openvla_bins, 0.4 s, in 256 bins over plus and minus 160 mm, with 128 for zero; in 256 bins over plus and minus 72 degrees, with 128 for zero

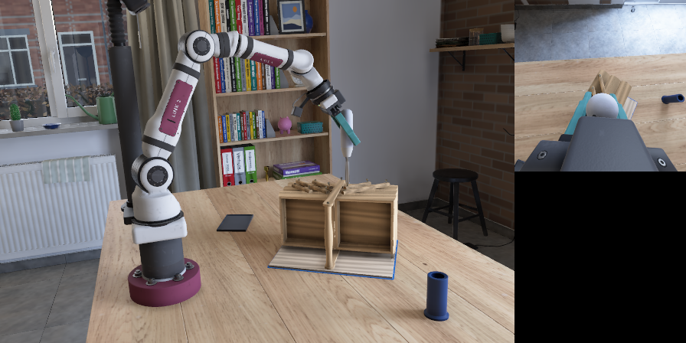R 256 -87 1216, 59 77 24, 9 23 -97, 34. Camera 523, -6 -97 -23

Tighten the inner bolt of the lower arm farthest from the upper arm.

128 134 129 128 128 128 2
